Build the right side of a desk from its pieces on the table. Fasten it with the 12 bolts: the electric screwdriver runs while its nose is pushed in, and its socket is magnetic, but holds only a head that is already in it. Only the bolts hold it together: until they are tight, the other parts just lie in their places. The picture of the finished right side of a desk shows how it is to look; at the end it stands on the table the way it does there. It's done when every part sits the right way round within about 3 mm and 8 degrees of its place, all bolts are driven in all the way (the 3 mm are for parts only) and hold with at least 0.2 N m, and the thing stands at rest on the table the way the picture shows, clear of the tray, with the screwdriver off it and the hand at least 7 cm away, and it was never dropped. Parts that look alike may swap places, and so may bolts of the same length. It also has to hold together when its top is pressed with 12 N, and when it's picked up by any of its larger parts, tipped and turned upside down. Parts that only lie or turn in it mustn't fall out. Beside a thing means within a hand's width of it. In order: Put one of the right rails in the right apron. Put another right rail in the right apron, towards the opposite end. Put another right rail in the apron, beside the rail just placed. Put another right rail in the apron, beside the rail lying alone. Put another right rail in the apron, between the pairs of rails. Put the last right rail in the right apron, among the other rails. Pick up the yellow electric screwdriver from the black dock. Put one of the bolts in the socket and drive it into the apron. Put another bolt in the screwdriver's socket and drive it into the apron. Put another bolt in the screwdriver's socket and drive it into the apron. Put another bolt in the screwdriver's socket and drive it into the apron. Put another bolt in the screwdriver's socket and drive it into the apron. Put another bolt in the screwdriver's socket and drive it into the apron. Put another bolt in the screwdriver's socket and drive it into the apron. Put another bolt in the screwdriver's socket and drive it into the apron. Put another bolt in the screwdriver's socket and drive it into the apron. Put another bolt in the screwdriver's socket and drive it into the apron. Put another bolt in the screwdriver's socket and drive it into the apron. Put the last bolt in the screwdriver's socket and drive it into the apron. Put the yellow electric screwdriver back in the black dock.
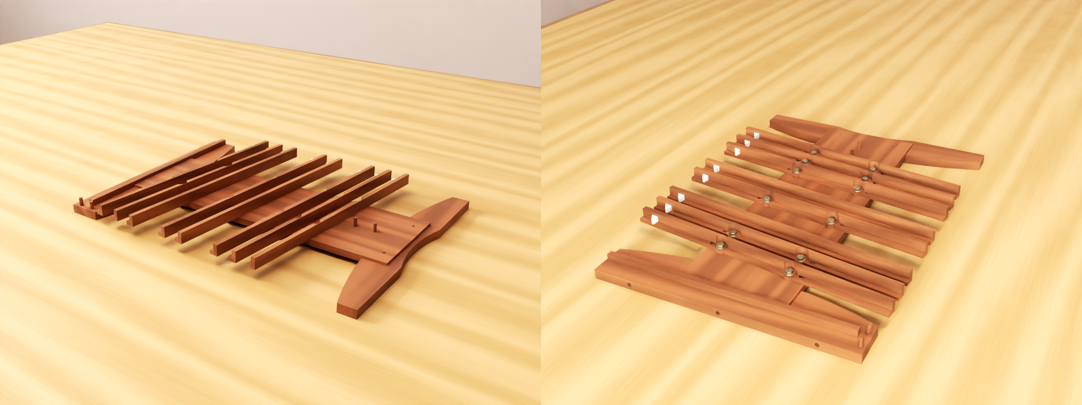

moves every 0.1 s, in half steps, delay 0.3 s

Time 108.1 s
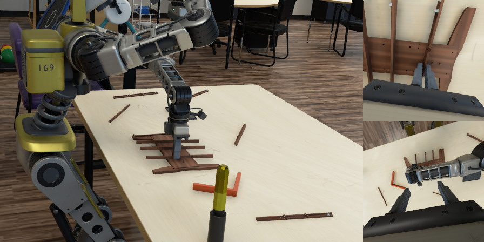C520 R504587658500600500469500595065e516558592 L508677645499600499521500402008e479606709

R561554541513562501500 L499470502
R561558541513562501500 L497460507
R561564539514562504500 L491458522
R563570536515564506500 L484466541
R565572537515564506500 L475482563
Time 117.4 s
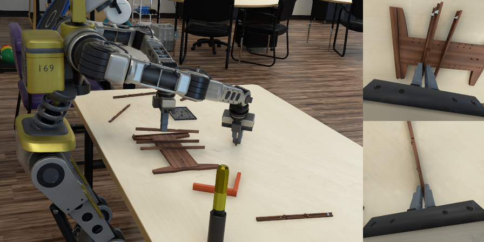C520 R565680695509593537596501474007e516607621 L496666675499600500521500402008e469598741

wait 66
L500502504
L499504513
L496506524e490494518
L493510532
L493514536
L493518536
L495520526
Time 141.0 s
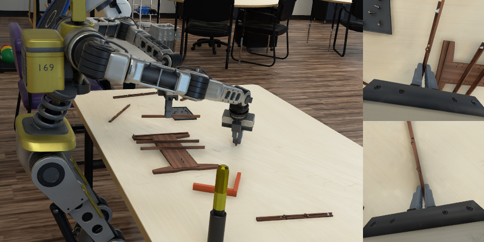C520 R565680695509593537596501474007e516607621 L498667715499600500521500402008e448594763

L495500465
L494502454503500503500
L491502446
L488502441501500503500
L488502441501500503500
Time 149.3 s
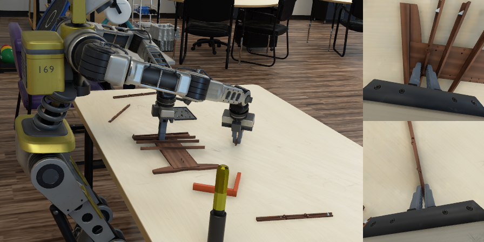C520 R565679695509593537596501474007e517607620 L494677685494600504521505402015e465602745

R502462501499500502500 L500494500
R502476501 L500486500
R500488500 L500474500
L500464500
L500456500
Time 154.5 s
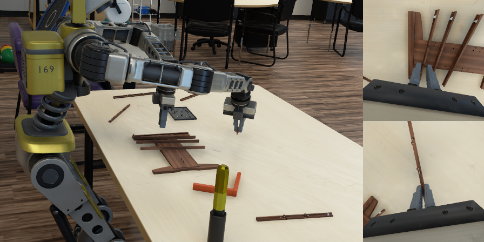C520 R565668695508593536596502474007e519601617 L494666685494600504521505402015e465596747

R477484492522508520500 L509482504495528487500
R462476486533512534500e509510428 L515472506491544481500
R450464481543516547500 L522464509492558473500
R438456478547516557500 L526458511493566466500
R432450475548514566500 L526454511497572462500
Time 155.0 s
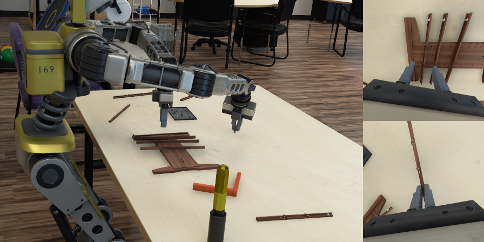C520 R561666694501589546594515470007e520602612 L495663686501600501506501400044e464595748

R432446475546510570500 L528448512502572460500
R433446473543506573500 L528448512505570459500e456472538
R435446470542500575500 L527450514510570456500
R435444468539496576500 L524450515516568452500
R434446465535490576500 L525450513519564451500
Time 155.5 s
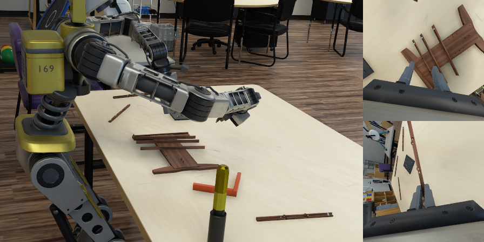C520 R545653687468553578564573477007e519611589 L502651689531594489447507416044e454589758

R434444465532484577500 L525448513521562450500
R437444464532478577500 L525448513527558448500
R441446464530474572500 L525448513532554446500e456486520
R447452466525472563500 L528446512534552445500
R460462472521476548500 L527452509533544449500
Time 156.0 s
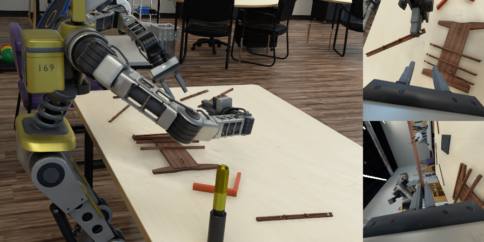C520 R528638678444494583500600507007e511624581 L509637693559577476421549464044e441584767

R473476482514482532500 L527462507530534454500
R487488490507490518500 L528480501523524466500
R495494496 L528494497513514480500
L523502492507506490500
L516504494
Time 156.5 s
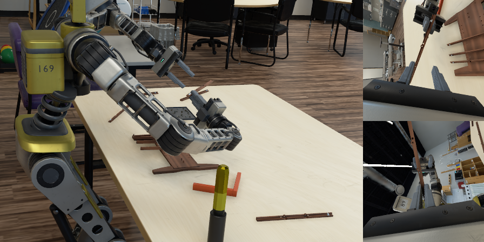C520 R517628671441454566454587520007e505633580 L516625695578554467448584513044e432582771

L508506497500500500500
hold
hold
L500500500
hold
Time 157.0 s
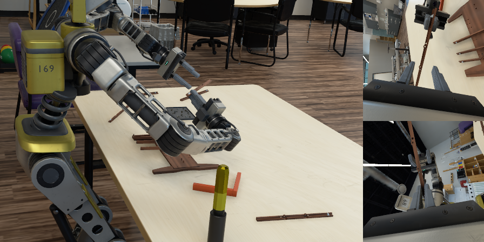C520 R517627670442453566453586520007e505633580 L521625694580550466454587520044e435585770

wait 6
L500500500500500500476
L503500499
L508502497501500503500
L513506495502500505500e519484491
L518508493502500505500
L519508491502500505500
L517510490
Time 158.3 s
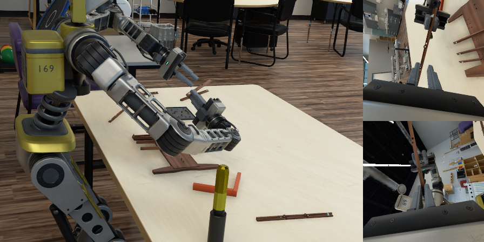C520 R517627670442453566453586520007e505633580 L521625694579551466453586520020e436584770

L513508495
L508506497
hold
L501502498
L500502500500500500480
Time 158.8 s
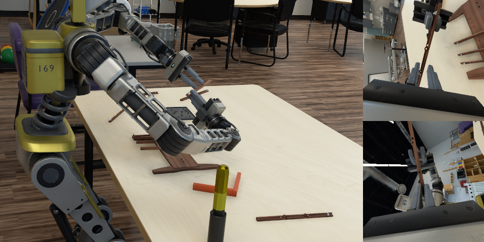C520 R517627670442453566453586520007e505633580 L526628692577554467450584521020e442582767

L500500500
hold
hold
hold
hold
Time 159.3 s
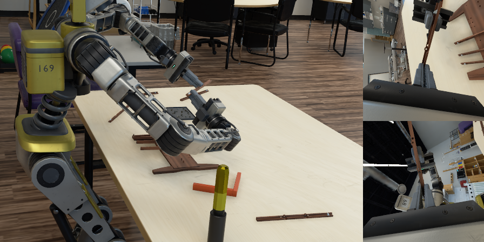C520 R517627670442453566453586520007e505633580 L526628692577554467450584521003e442583767

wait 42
R501500498500500500517
hold
hold
hold
hold
R500502500
R503504497
R509508489
R518514477
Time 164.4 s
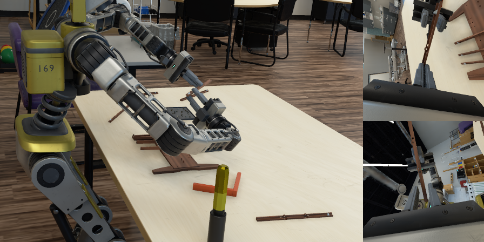C520 R517627670441453566453586520024e505633580 L526628692577554467450584521003e442583767

R530524465496500498500 L501502498499500502500
R538530453493498495536 L500504496498498506500
R540530441485498489500 L496512485489490515500
R542530433475498483500 L491520475481480524500
R542528427465498476500 L488532462473468536500
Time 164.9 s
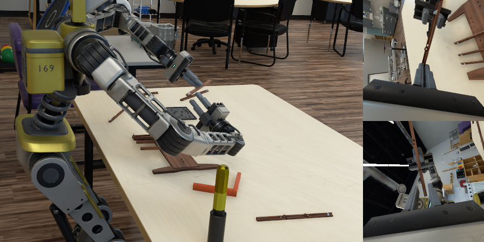C520 R521631665441453566453586519024e505633580 L526628692577554467450584521003e442583766

R544528423458498471500 L484540452467458547500e555510463
R548528418456498470500 L482544445465450550500
R548530414454500470500 L481548442467446551500
R550530413454500470500 L479550443470442550500
R552528409454500470500 L477548442473440547500e555526437
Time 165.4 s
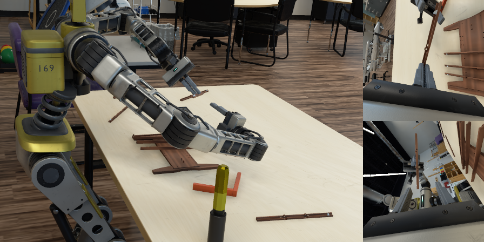C520 R533639647434483574470595495060e509623574 L524635684568568471428568491003e451585761

R553528407454502470500 L476546444478436547500
R552528405454502470500 L477544447480432546500
R553528407454502470500 L475544446484430543500
R553526407455504468500 L476542444489430541500
R551524407455504468500 L478542445494428539500e535528419
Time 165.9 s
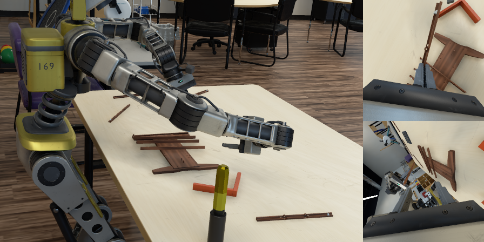C520 R547647623437533571497589455060e513609569 L518648668544588481427523435003e467592745

R551524407455504468500 L478542445497428538500
R553524407455506468500 L479542447501430533500
R556520404456506466500 L479542452505436528500
R559522403458506467500 L483546462506452522500
R559524403458506467500 L491548475503468514500
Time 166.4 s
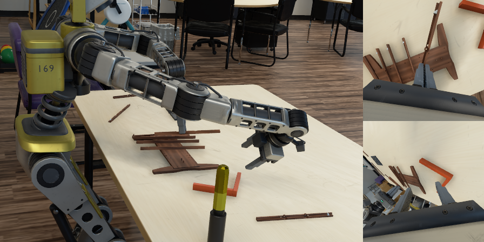C520 R559653600453571552515565425060e513601564 L513658654519598492475497403003e476601724

R557524409460506467500 L497540488502484505500
R555520417463506469500 L497528497
R544524434472506475500e496494494 L498516499
R528528455479504482500 L501506503500500500500
R514524478490502489500
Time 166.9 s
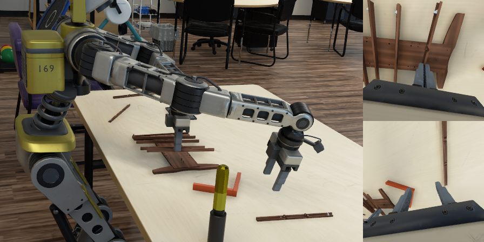C520 R576660572485597517525520405060e512596561 L509671644500600500521500402003e478609709

R504518491
R499510497 L500500500
R499504502500500500500
hold
hold
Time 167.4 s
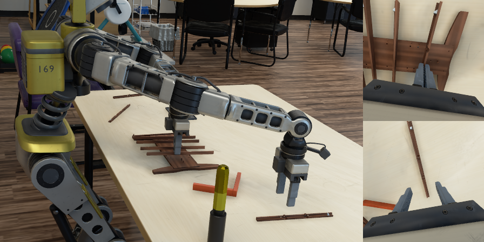C520 R583666561500600501523501403060e512597560 L509673644500600500521500402003e478610709

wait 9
L500502500
L500504500
L499510502
L499514502498500499500
L499514502
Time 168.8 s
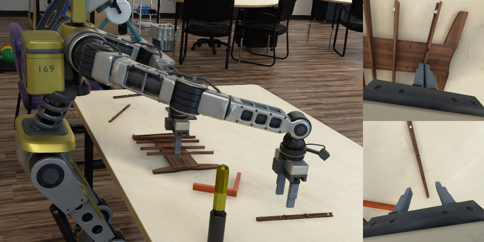C520 R583666561499600501523501403060e512597560 L509673644500600500521500402003e478610709

L500512500
L500508500
hold
L500504500
hold
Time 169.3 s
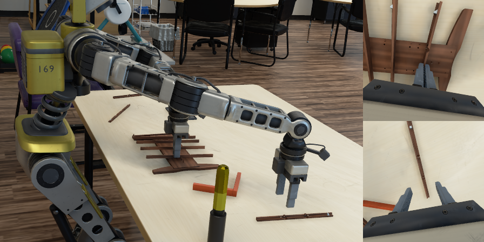C520 R583666561499600501523501403060e512597560 L508676644500600499521499402003e477611709

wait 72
R500502500500500500464
R498508499
R494514498
R491526496 L500502500
R487538494 L500500500500500500514
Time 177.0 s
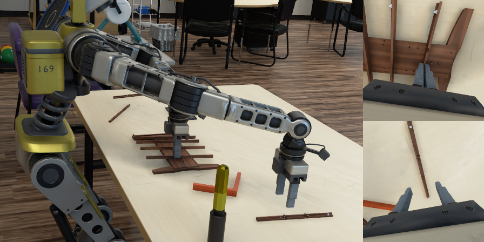C520 R583666561500600501523501403048e512597560 L508677644500600499521499402003e477612709

R485544496 L500500500500500500506
R485544496
R490536498 L502498501
R496528500 L502496501
R499516502 L500492500
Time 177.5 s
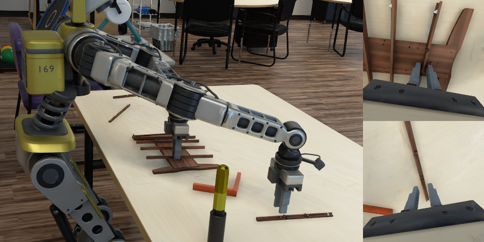C520 R580674560499600501523501403024e510600558 L508677644500600500521499402012e477612709

R500510500500500500476 L500486500
L500474500
L498464499
L498462499
L501464498
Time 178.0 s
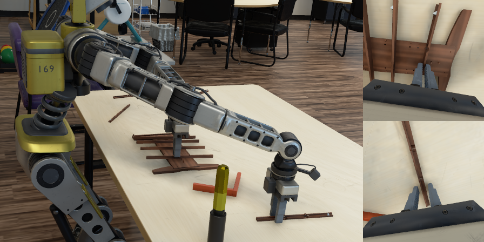C520 R579681560499600501523501403022e510602559 L509675645500600500521500402008e477611709

R500504500 L501472498
L500484500
L500494500
hold
hold
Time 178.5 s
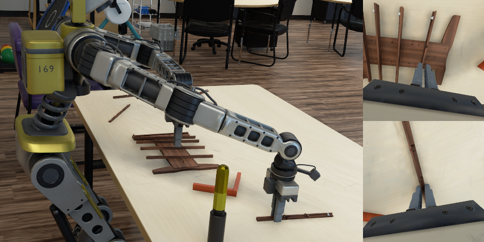C520 R579681560500600501523501403009e510603559 L508666644500600499521499402008e479606710

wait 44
L501500503500500500536
R500496500 L502498510499504502500
R499486502 L505494524498512504500
R499468502 L508486547497524507500
R498456504501498498500 L509480569495534511500
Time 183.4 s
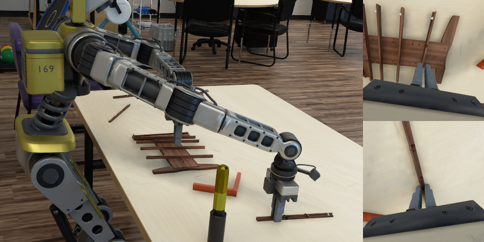C520 R579681560500600501523501403009e510603559 L508665644500600499521499402009e479606711

R495452511502492494500 L510478587492542514500
R491456522503486493500 L510476593489546515500
R484464537503478488500 L508476597487548514500
R481474549504474485500 L508476597487548514500
R479482559505470483500 L509476595486548513500
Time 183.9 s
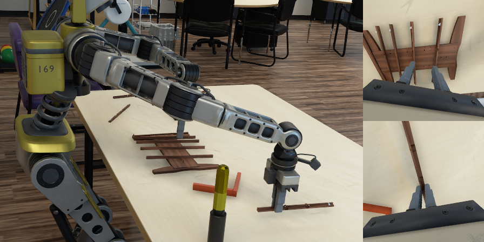C520 R578672561501600502525501403009e507598554 L510661659492600496497496400044e477604722

R478484562503468482500 L512476594483548514500
R474486565502470481500 L512478599481548514500
R473486569502470479500 L512478599480548511500
R471486572502470479500 L512476599478548510500
R472486575500470480500 L513476597478546510500e495478511
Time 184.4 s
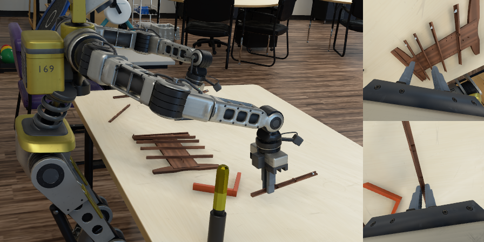C520 R573665574515599507548499413009e499594544 L513654685476597490456480413044e471601737

R471488577498470480500 L512476594476546509500e503464503
R469488578498470480500 L511478592476544509500
R467490582496470479500 L504488576480536507500
R467488586494472478500 L499502554485526504500
R464490589494472478500 L494516530490516502500
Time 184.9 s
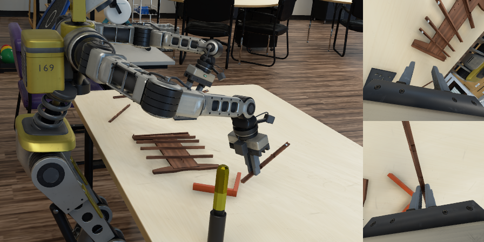C520 R565661594531594513569487429009e495593540 L516648711461590484427459445044e469595742

R463490591494472478500e525504522 L492520509496508500500
R461492592492472477500 L493516501e495502507
R461492596491474475500 L496508498
R459498600491474476500 L498504499
R458498604491474476500
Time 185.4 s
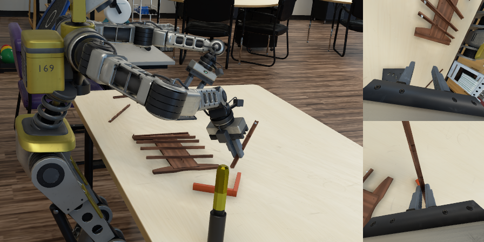C520 R555659617545587519581468451009e499594544 L515649724454587481420450467044e469595741

R457496606489476476500
R456498607489476476500
R454498611487476475500e548530612
R453496615488478473500
R452494617486480472500
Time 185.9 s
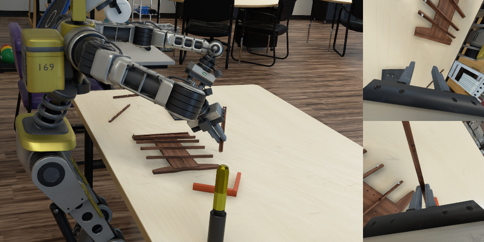C520 R544657644559577524580446475009e511600560 L515650724454587481420450467044e469595742

R451494618485480474500e518512645
R452498623485480474500e509478661
R452498623485480474500e495448670
R453498615484482476500e475440664
R457500601485486478500e459446641 Le503494497
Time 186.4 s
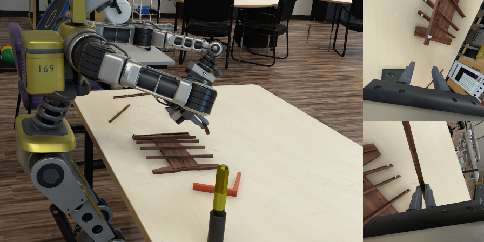C520 R531656675571564528567426499009e520607595 L515650724454587482420450467044e468596742

R467500573491490485500e461462601
R477500543494494493500 Le503496499
R490502518
L502496501500500500500
R497502501500498500500
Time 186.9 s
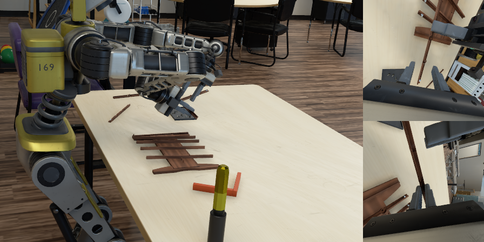C520 R520656702580551531548414517009e513594634 L515650724454587481419450467044e469595742

L500500500
R500500500
hold
hold
hold
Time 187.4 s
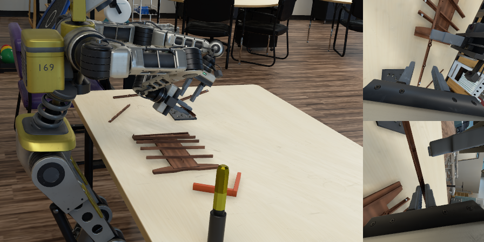C520 R519656705580551532547414519009e512593636 L515650724454587481420450467044e469595742

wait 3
L500502500500500500476
L499506497499500502500
L495510496
L492514492498502504500
L491518492498502504500
L491522492
L491518496499500502500
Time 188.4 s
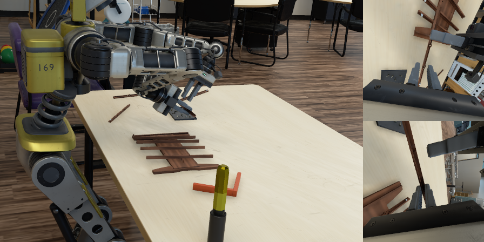C520 R519656705580551532547414519009e512593636 L514650724453586481420449468020e469596742

L493512497
L494508498
hold
hold
L501500498500500500480
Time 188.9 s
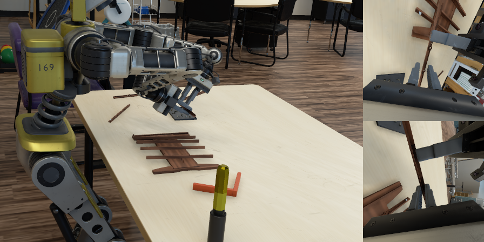C520 R519656705580551532547414519009e512593636 L512655722451585481421447469020e468598742

hold
hold
hold
hold
hold
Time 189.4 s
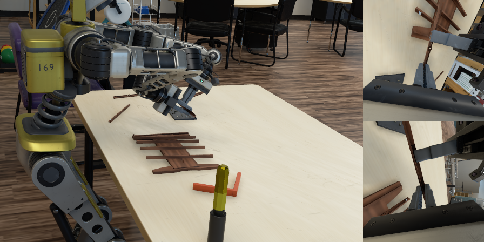C520 R519656705580551532547414519009e512593636 L511656722451585481421447469003e468599742

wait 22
R500500500500500500515
hold
hold
hold
hold
hold
hold
hold
R498498499
R487492494
R472484488
R464476478499502502500e498478506 L503498499498502499500
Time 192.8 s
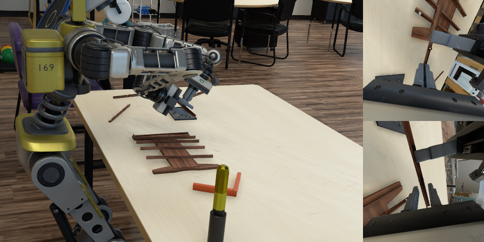C520 R519656705580551532548414519024e512593636 L512656721451585481421447469003e468599742

R460470466500502504500e500462504 L508498497497504497500
R470470448502504512500 L523498488495514491500
R489474430502508520500e534488436 L539496475490524487500
R505474413503512528500 L556492456487538479500
R513480399504512532500 L561498444485548474500
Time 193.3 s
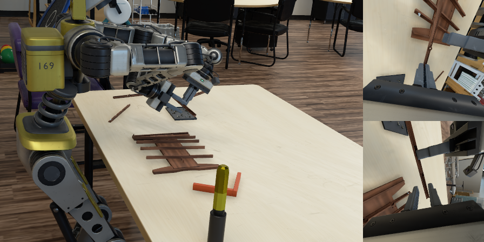C520 R512651700579552532549415519024e512588637 L512656721451585480420448471003e468598741

R516484396503514534500 L557498438484552471500
R516492396502516536500 L547500431485554474500
R516496396500516535500 L533502427487558475500
R517498394501516533500 L522506423488558473500
R515502393499518532500e478490358 L510510417490558474500
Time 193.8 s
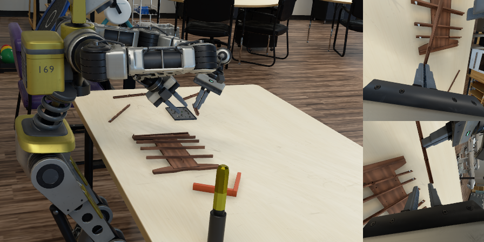C520 R512645676566570526570430511024e521584612 L526655710462591485407463508003e476597728

R513506394499518532500 L498512412491558476500e502498496
R515512395497518533500 L486516407494558478500
R516514396497518533500e443502380 L475518402497560477500
R515516395495520533500 L461522398498560480500e502510486
R513520394494520530500e431508407 L451524396500560480500
